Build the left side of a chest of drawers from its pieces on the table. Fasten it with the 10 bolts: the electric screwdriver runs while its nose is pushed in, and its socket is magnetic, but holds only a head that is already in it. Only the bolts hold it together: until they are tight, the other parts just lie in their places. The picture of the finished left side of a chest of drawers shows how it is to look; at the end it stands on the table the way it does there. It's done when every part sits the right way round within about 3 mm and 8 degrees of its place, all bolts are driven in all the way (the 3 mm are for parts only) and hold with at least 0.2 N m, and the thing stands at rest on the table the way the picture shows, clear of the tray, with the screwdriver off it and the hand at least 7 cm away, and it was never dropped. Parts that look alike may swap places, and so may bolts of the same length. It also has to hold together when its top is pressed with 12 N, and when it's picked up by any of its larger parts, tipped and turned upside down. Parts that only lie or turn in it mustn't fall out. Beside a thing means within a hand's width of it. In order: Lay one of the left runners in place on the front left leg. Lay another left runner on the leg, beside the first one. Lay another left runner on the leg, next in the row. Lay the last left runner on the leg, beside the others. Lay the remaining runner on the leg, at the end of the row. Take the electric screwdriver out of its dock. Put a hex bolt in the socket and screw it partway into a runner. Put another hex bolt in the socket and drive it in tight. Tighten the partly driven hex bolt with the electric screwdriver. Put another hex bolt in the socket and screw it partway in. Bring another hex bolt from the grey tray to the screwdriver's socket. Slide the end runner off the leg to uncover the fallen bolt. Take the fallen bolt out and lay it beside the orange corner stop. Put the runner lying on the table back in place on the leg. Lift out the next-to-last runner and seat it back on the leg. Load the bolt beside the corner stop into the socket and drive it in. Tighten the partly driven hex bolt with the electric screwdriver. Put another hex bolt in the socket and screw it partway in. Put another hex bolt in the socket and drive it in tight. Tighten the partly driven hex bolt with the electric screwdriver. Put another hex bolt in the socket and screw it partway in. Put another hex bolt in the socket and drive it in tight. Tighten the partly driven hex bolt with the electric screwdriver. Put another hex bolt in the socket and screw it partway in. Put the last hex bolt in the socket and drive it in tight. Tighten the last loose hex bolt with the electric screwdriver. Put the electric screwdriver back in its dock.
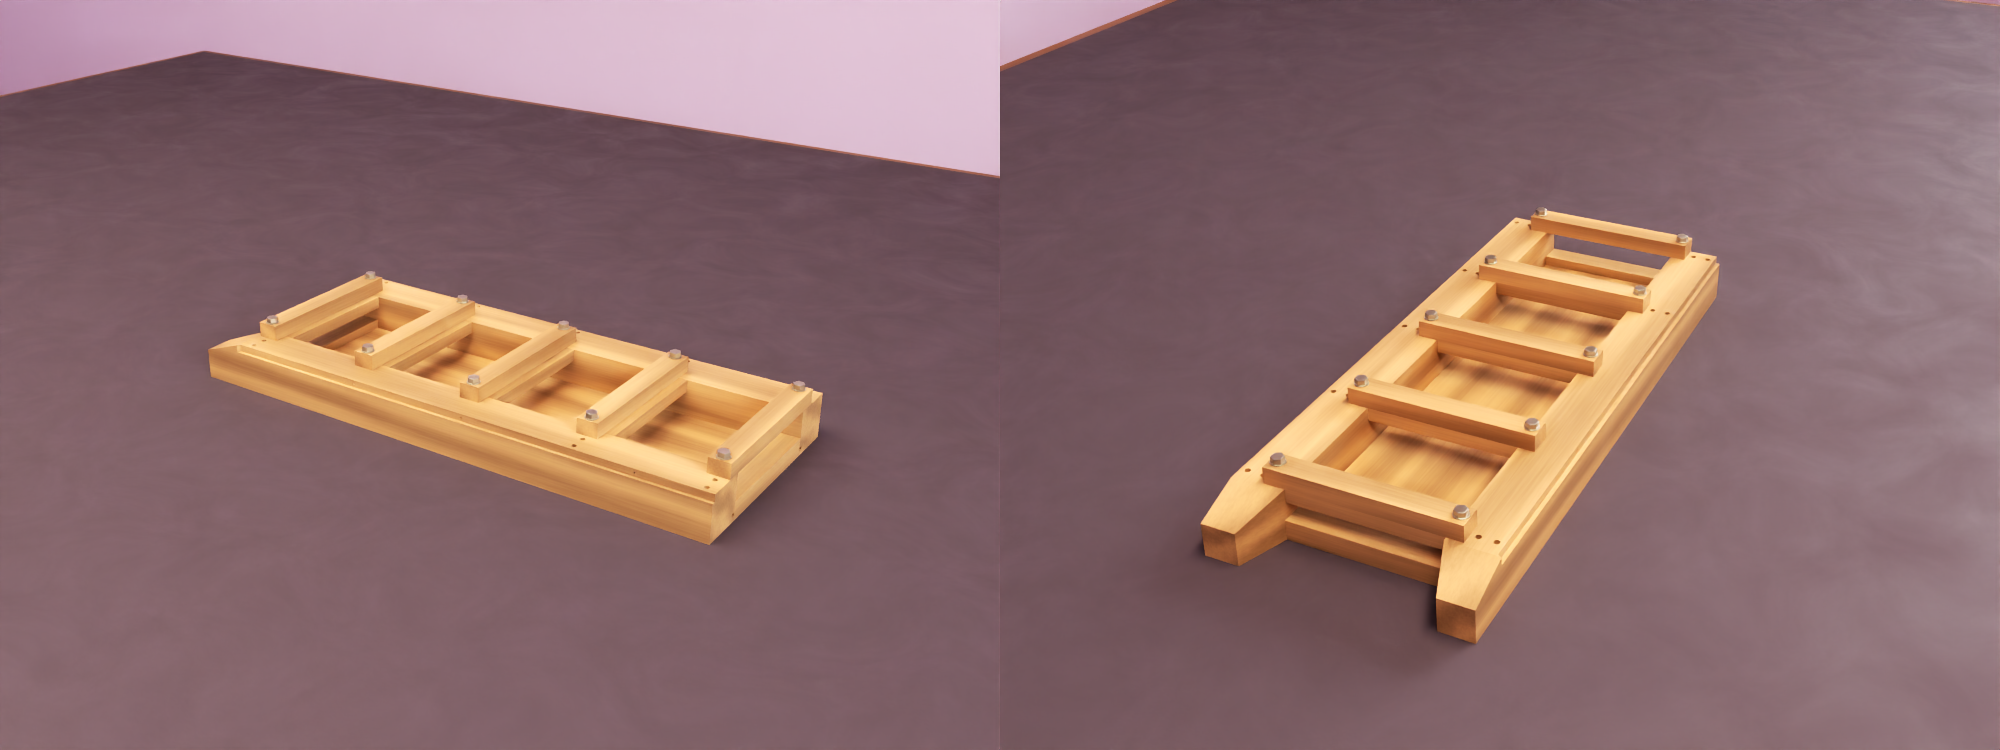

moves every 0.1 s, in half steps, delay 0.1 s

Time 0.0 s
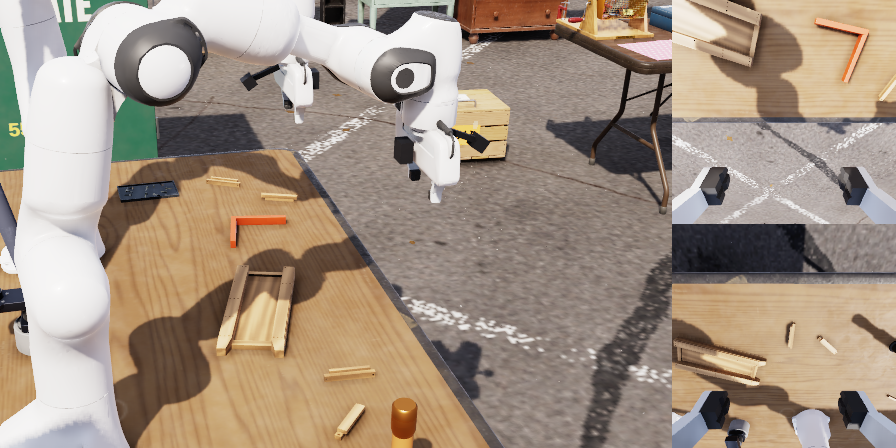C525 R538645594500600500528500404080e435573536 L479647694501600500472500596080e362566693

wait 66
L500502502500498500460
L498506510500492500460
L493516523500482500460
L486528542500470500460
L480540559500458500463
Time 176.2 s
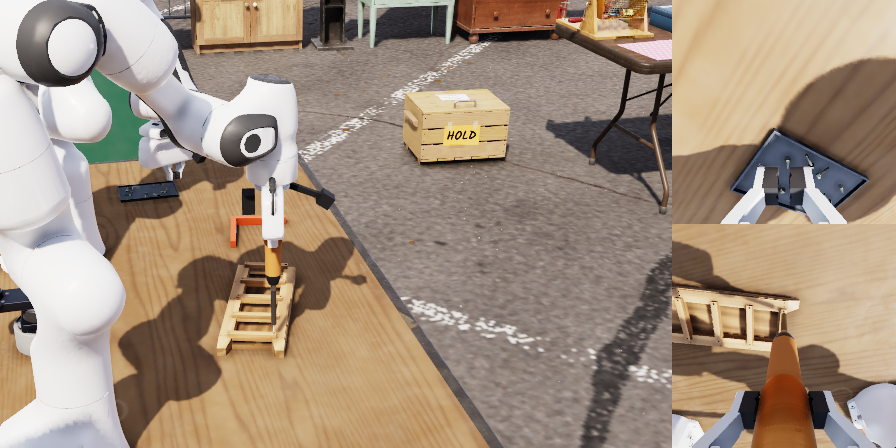C525 R474674601501600500508500400035e402566524 L396720776499600493443493418008e369574727

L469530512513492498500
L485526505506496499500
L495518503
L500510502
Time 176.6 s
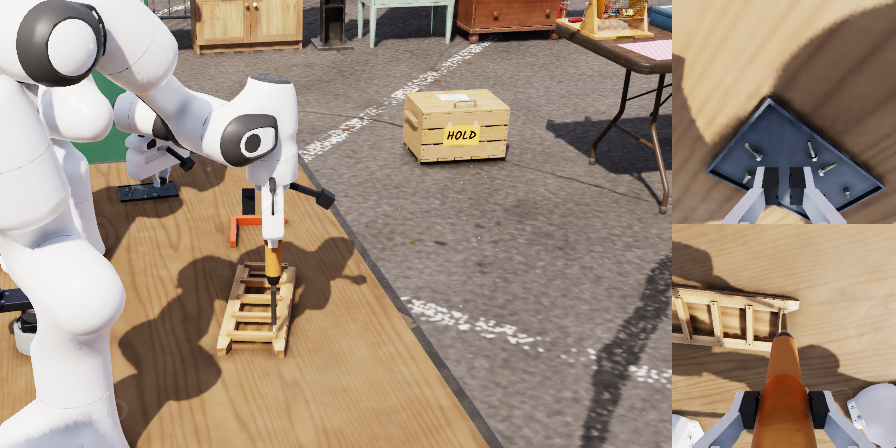C525 R474674601501600500508500400035e402566524 L390726779501600500448501414008e370578733

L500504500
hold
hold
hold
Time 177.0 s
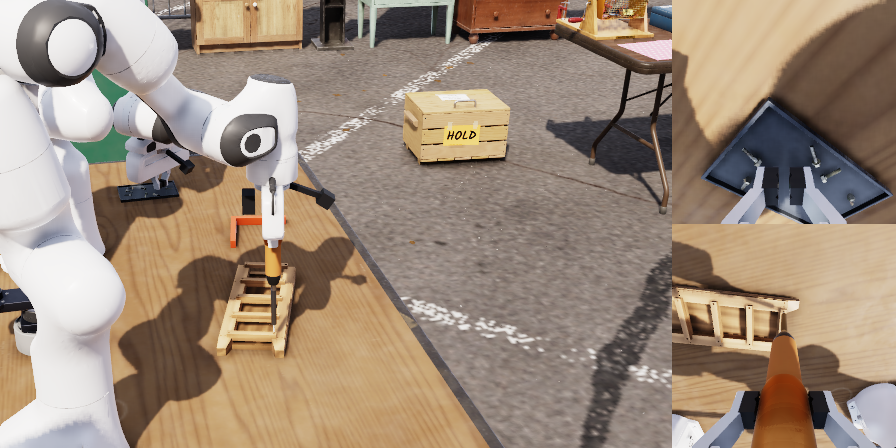C525 R474674601501600500508500400035e402566524 L390727779501600500448501414008e370578733

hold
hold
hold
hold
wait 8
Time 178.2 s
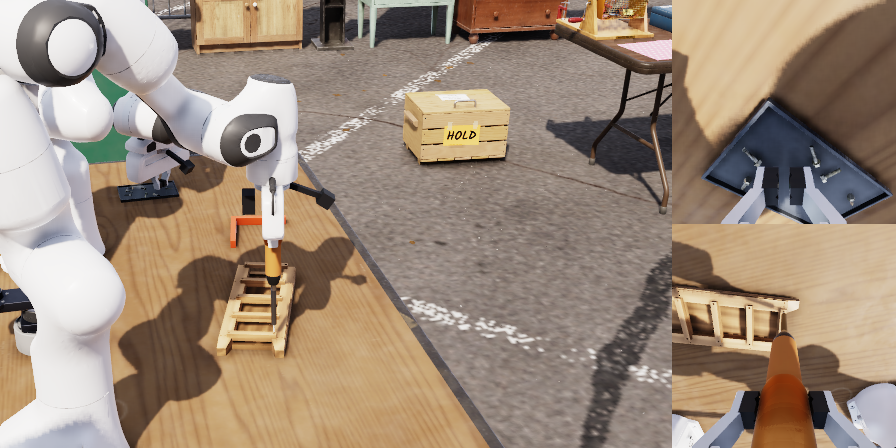C525 R474674601501600500508500400035e402566524 L390727779501600500448501414008e370578733

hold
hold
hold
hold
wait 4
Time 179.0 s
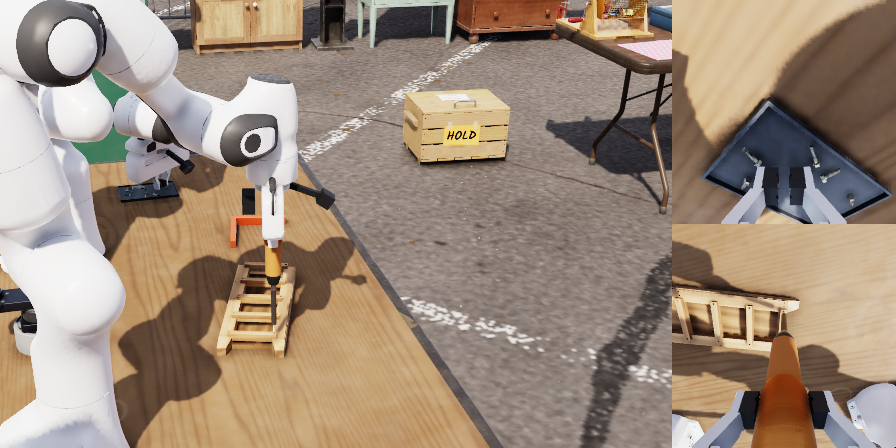C525 R474674601501600500508500400035e402566524 L390727779501600500448501414008e370578733

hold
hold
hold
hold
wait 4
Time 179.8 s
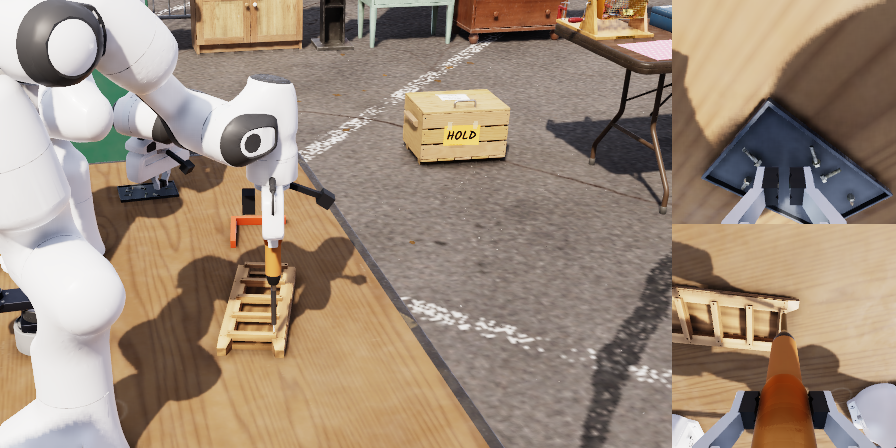C525 R474674601501600500508500400035e402566524 L390727779501600500448501414008e370578733

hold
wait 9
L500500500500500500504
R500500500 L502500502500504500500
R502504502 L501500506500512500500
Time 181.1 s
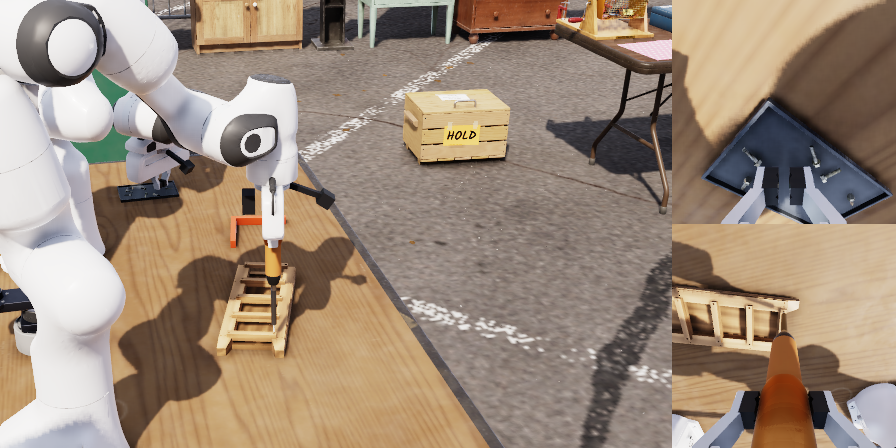C525 R474674601501600500508500400035e402566524 L390727779501600500448501415012e370578733

R502506502 L499500516500526500500
L497498524500538500500
R500500500 L499498528500544500500
R500502500 L499498528500544500500
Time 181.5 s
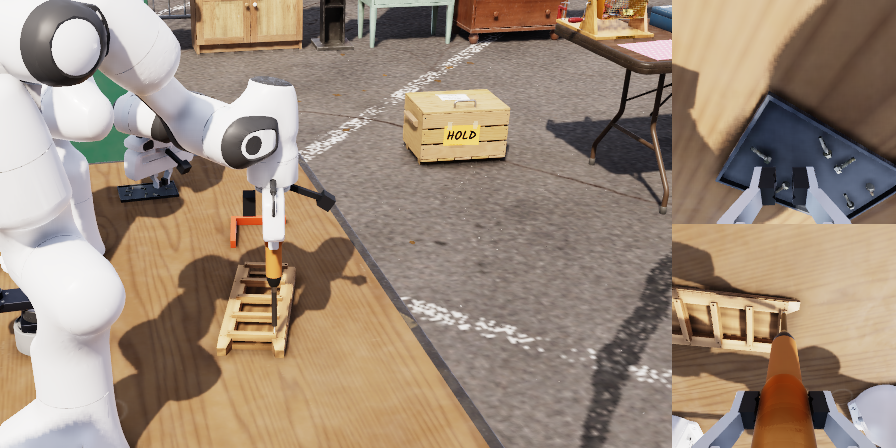C525 R474675602501600500508500400035e403566525 L390727783501600500430501428012e369579735

R500504500 L498500522500536500500
R500504500 L499500516500524500500
L500502510500512500500
R500500500 L499500506500504500500
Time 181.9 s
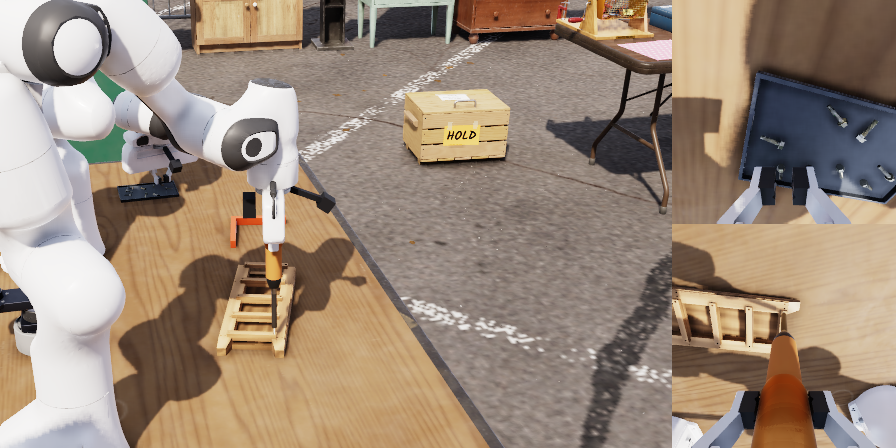C525 R474676602500600500508500400035e404566526 L389727787500600500415500447012e367579737

L500500500
hold
hold
hold
hold
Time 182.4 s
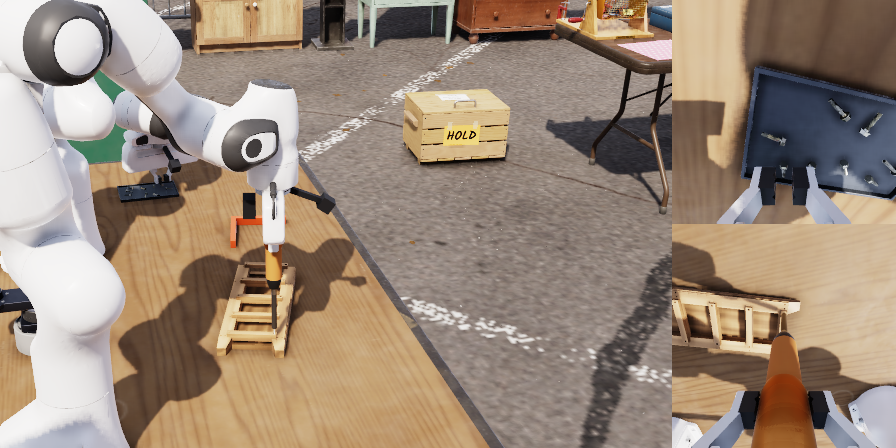C525 R474676602500600500508500400035e404566526 L389727788500600500415500448012e367579737

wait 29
L500500500500500500503
R500500500 L494500499500494500500
R500504502 L488500500500488500500
R500506502 L480500498500478500496
R502504500 L473500495500466500500
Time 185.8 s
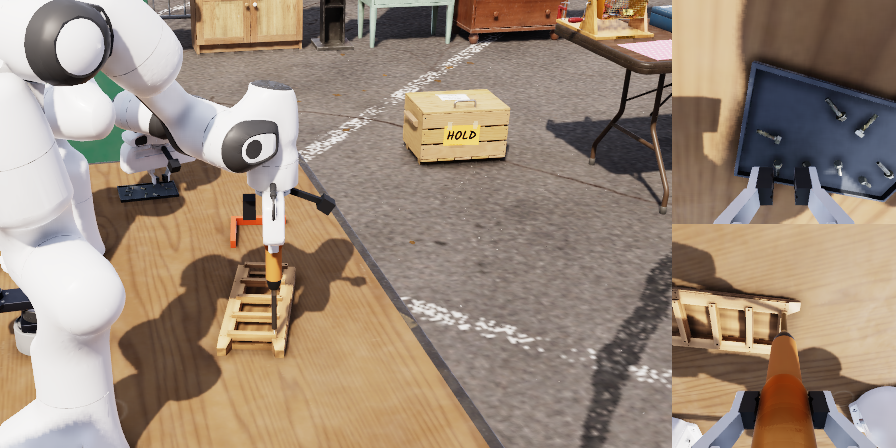C525 R474677602501600500508500400035e404566526 L387727787500600500420500440015e367579737

R500506500 L465500491500456500500
R500508500 L460500488500450500500
R500510500 L461500490500454500500
R500512498 L467500492500460502500
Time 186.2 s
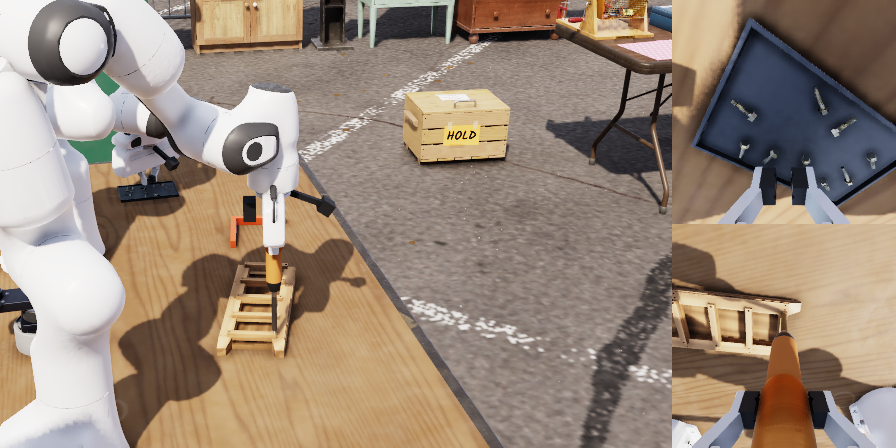C525 R474678602500600500508500400035e405566527 L379727785501600500445501416011e365578735

L477502493500472502500
L485500495500482500500
hold
R498510500 L498500500500498500500
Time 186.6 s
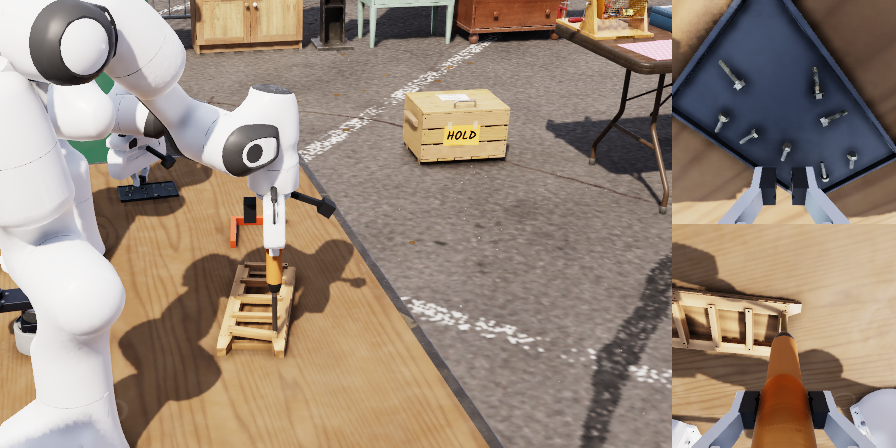C525 R474678602500600501508501400035e405566527 L375727784501600500459500409011e365578735

hold
hold
hold
hold
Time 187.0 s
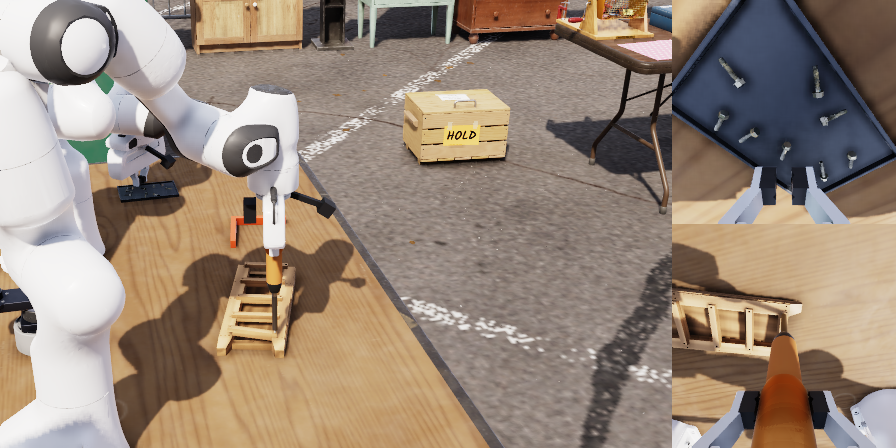C525 R474678602501600501508501400035e405566527 L375727784501600500459500409011e365578735

R496510497
hold
R498504498
R498498498
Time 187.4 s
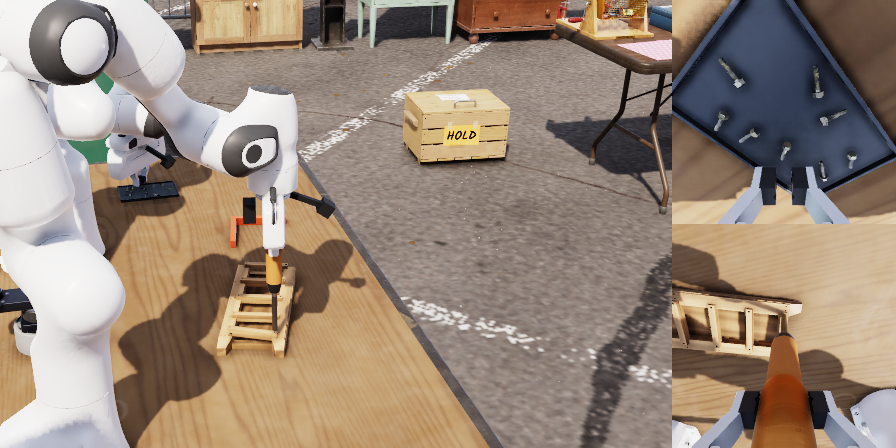C525 R474678602501600500508500400035e405566527 L375727784501600500459500409011e365578735

hold
hold
hold
R500502500
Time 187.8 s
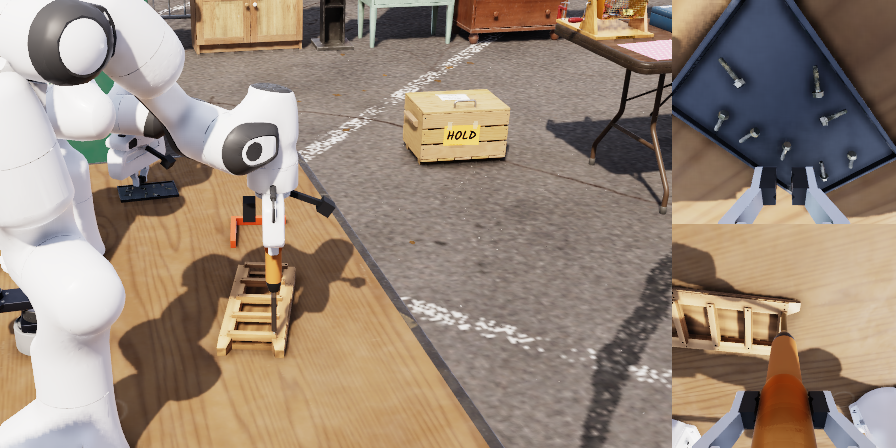C525 R474678602500600500508500400035e405566526 L375727784501600500459500409011e365578735

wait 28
L500502500
L500506500
L502510500500502500500
L502510500
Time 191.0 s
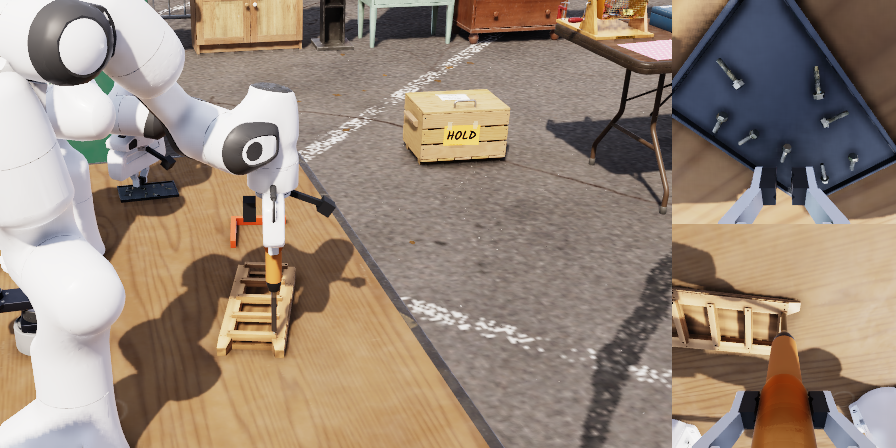C525 R474678602500600500508500400035e405566526 L375728784501600500459500409011e365579736

L500510500
L500508500
L500506500
L500504500
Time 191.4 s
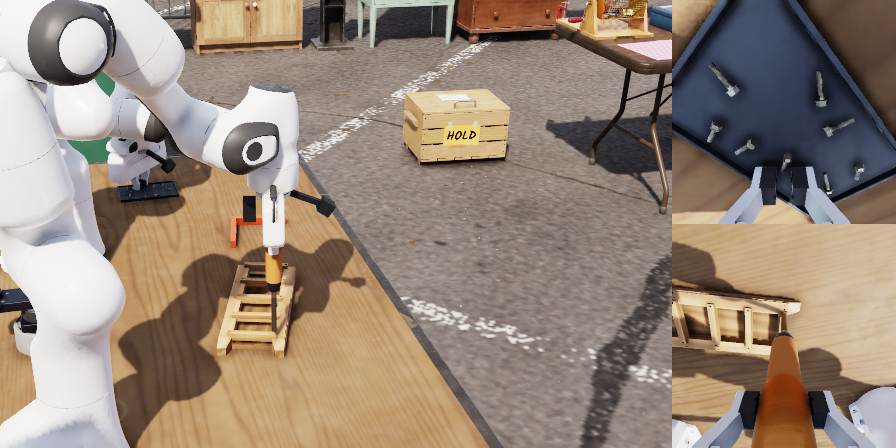C525 R474678602500600500508500400035e405566526 L376730784501600500458500409011e366580738

hold
L500502500
L500502500
hold
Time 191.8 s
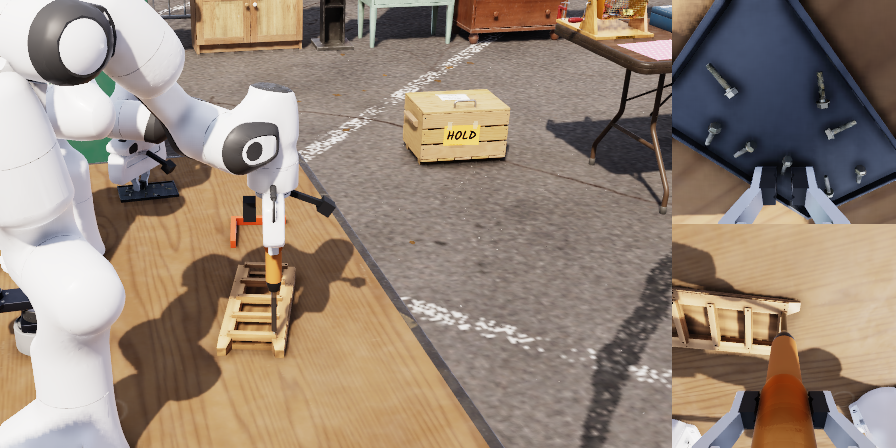C525 R474678602500600500508500400035e405566526 L376730784501600500458500409011e366580739

hold
L500502500
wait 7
Le523502496
hold
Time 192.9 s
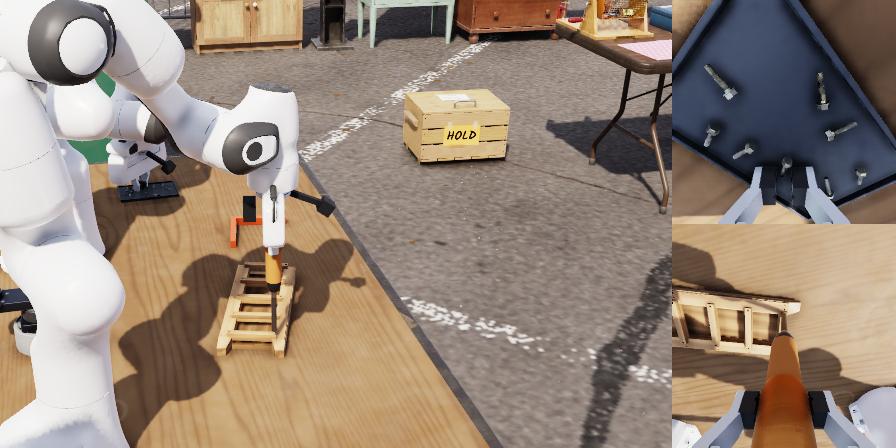C525 R474678602500600500508500400035e405566526 L375730784501600500458500409011e368580738

hold
R500504500
L500502500
hold
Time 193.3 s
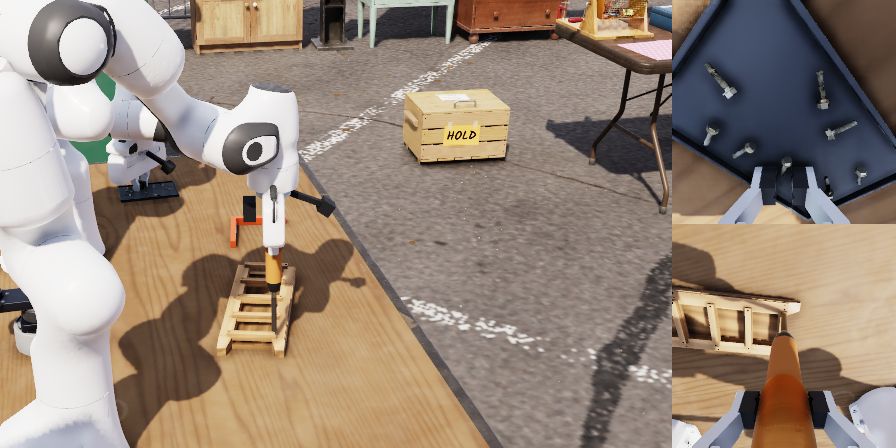C525 R474678602500600500508500400035e405566527 L375730784500600500458500409011e369581738

L500502500
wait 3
L500498500
L500496500
hold
hold
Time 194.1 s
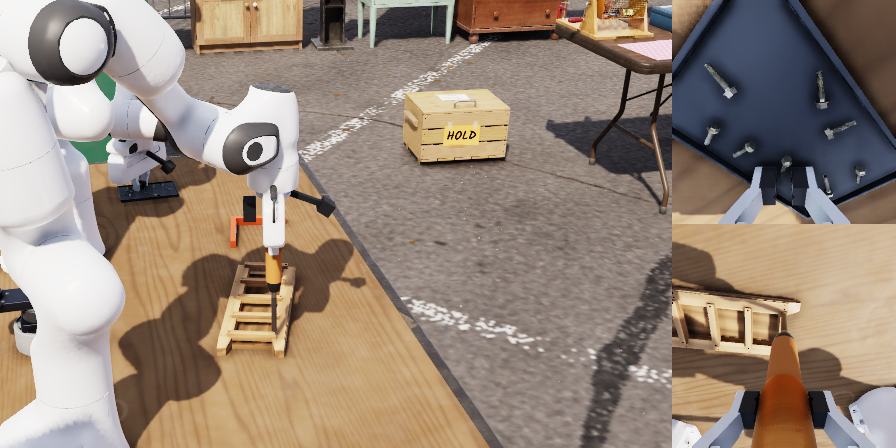C525 R474678602500600500508500400035e405566527 L375730784500600500458500409011e369580738

L500502500
hold
hold
hold
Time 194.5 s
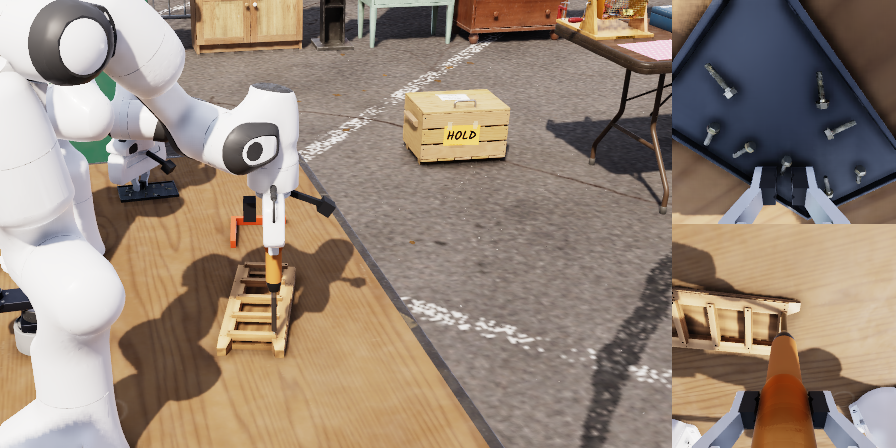C525 R474678602500600500508500400035e405566527 L375730784501600500458500409011e369580738

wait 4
Le509500498
hold
hold
hold
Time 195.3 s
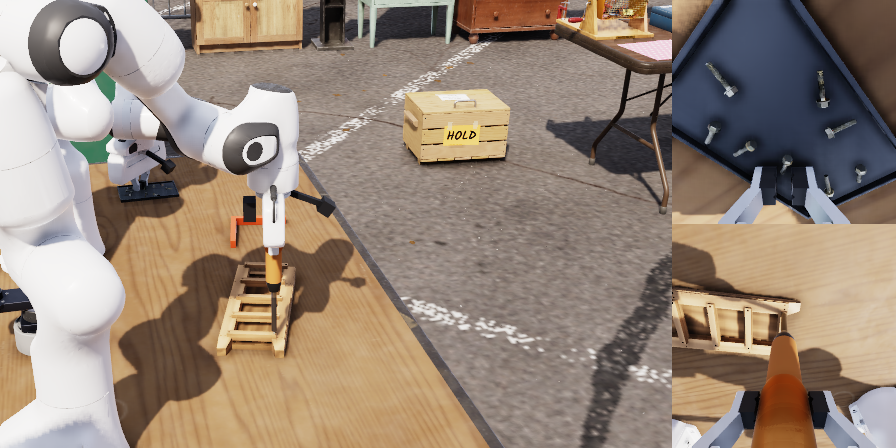C525 R474678602500600500508500400035e405566527 L375730784501600500458500409011e370580738

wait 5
L500500500500500500490
hold
hold
L500496500
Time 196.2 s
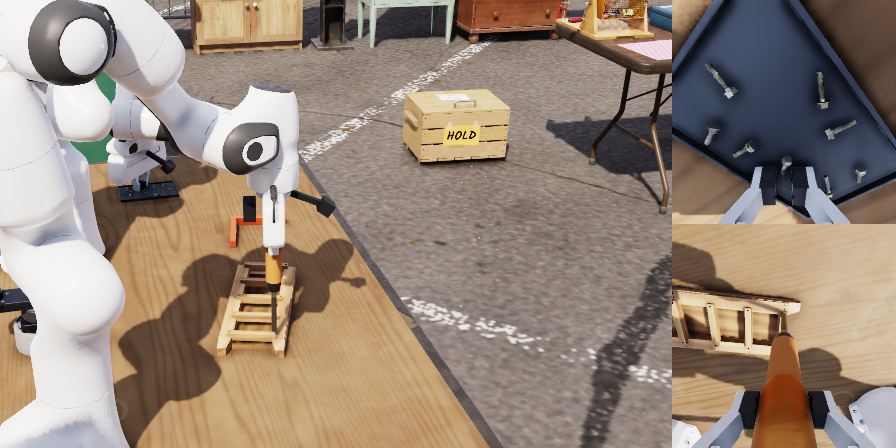C525 R474678602500600500508500400035e405566527 L375730784501600500458500409003e370580738

L500488500
L500478500
L500472500
L500480500
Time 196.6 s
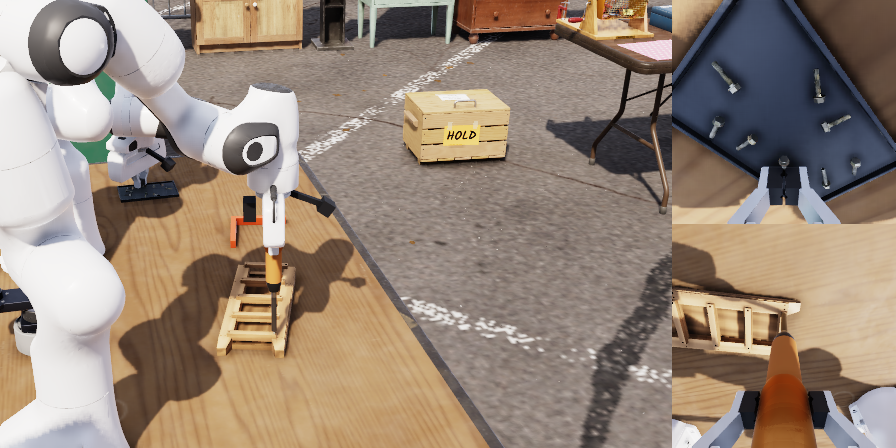C525 R474678602500600500508500400035e405566527 L375727784501600500458500409002e369578733

hold
hold
hold
Le509500498
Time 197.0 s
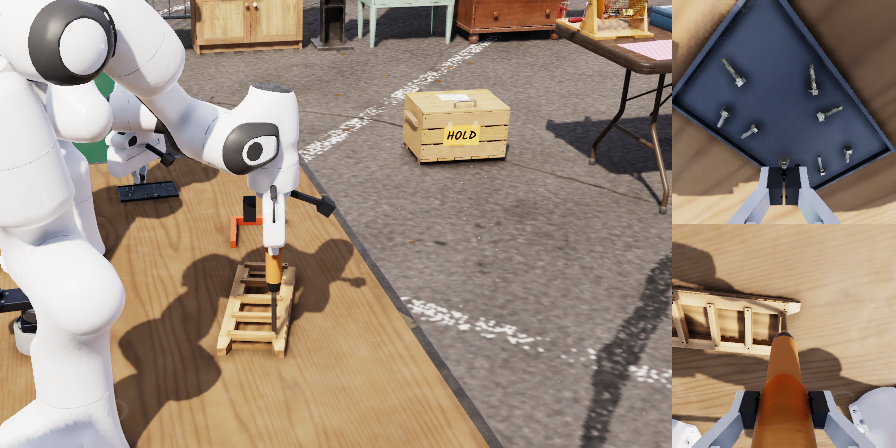C525 R474678602500600500508500400035e405566527 L375725784501600500458500409002e369577732

hold
hold
L500500500
hold
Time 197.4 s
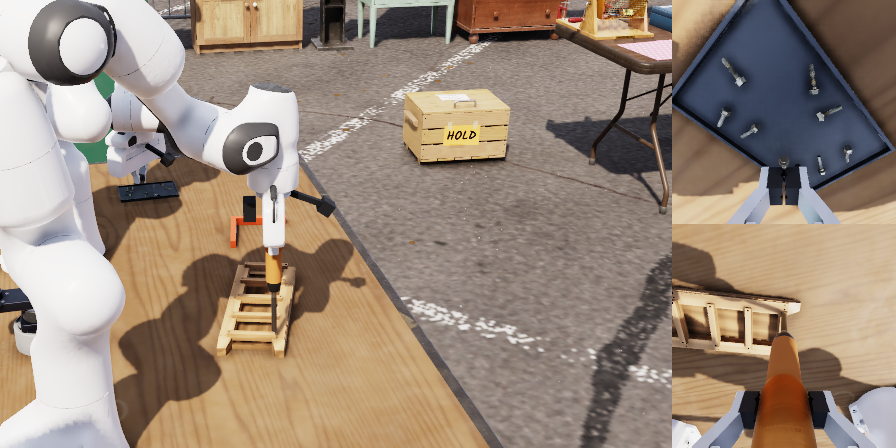C525 R474678602500600500508500400035e405566527 L375725784501600500458500409002e370577732

hold
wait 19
R500502502500500498500 L500498500
R498500512494500497500 L502494498498500500500
R493500523487500495500 L509490494496502499500
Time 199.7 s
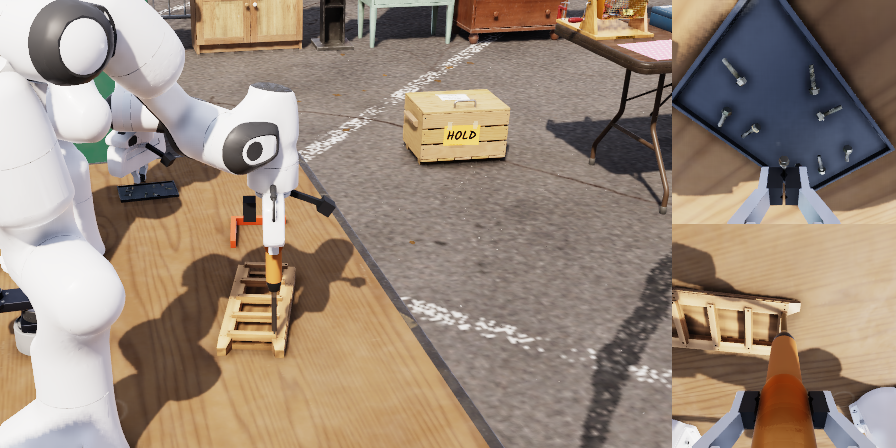C525 R474678603501600498507498400035e405566527 L376725784501600500458500409002e370577731

R488502542477500493500 L524486482492506500500
R485506554469500490500 L541482469486512499500
R485510558463498489500 L560482453478518498500
R485512556465498489500 L573482441472520497500
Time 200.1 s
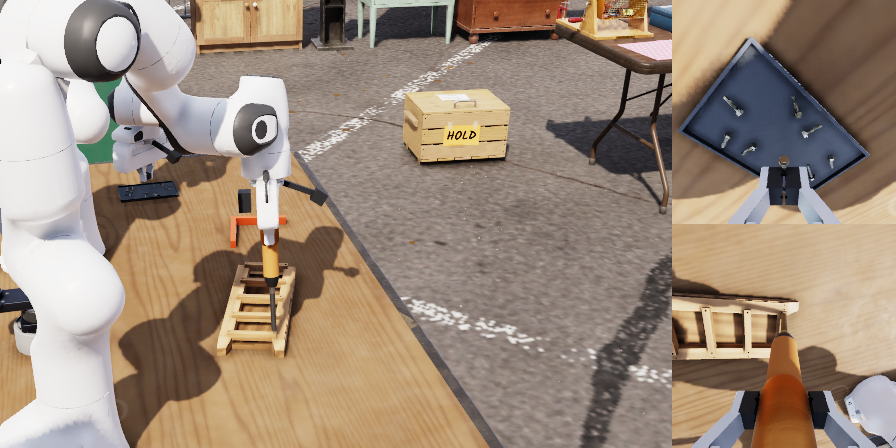C525 R471679613507597475506475403035e414568537 L384721778501599490451491413002e370574725

R485516554465500491500 L578482432471522494500
R487516546469500492500 L578482425467524492500
R491506527481498494500 L574482421465526491500
R496494509 L573482418463526489500
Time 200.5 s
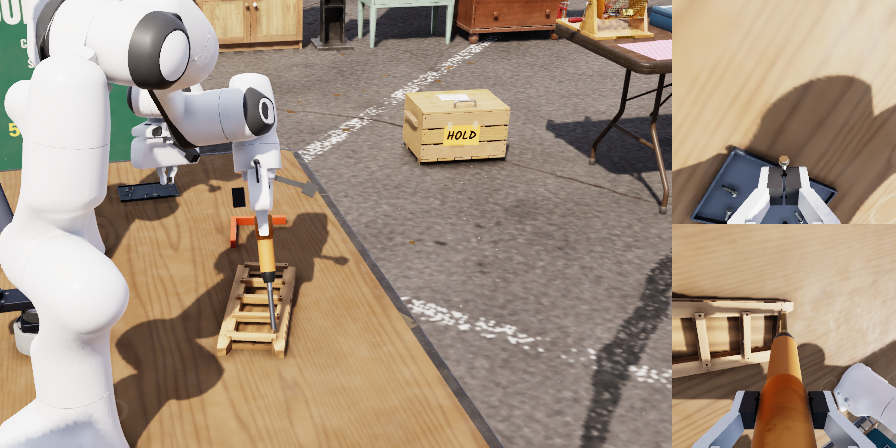C525 R468682622513588455505454411035e424574549 L400718762501594467436475427002e372572720

R499488504500498500500 L573480416464524487500
R497482506500496502500 L573480416464522485500
R488470508503488507500 L570480414462522485500
R480458510506478513500 L565478415463522483500
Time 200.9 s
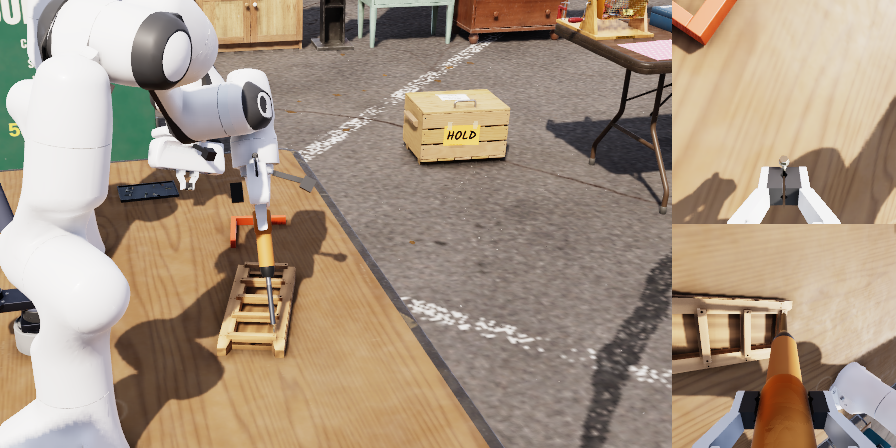C525 R467678623513589456510455411035e423573548 L415714744501583444422466448002e375573718

R473448515509466518500 L566478413463520481500
R470442519512458523500 L566480413463520479500
R471440525516452523500 L564480411463518479500
R474442532516450523500 L561480408464516477500
